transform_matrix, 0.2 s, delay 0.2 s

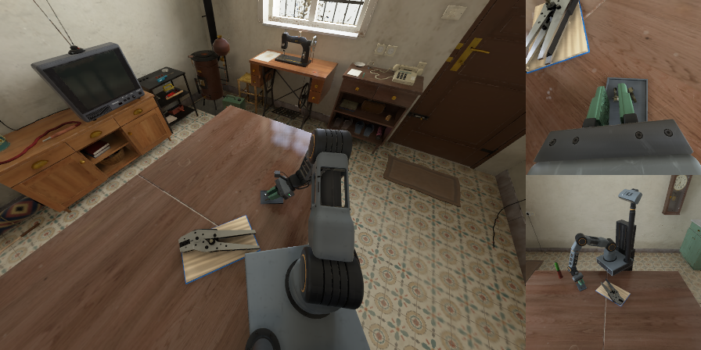R 461 55 44, -10 84 -53, 99 12 -1, 18. Base. Camera 15 156 779, 61 -8 -78, -13 -99 0
matrix: -0.052 0.993 -0.104 0.461 0.528 0.116 0.841 0.055 0.848 -0.011 -0.530 0.044; gripper: 0.018
base: 0.000 0.000 0.000

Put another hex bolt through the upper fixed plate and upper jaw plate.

matrix: -0.052 0.993 -0.103 0.460 0.527 0.115 0.842 0.065 0.848 -0.011 -0.530 0.031
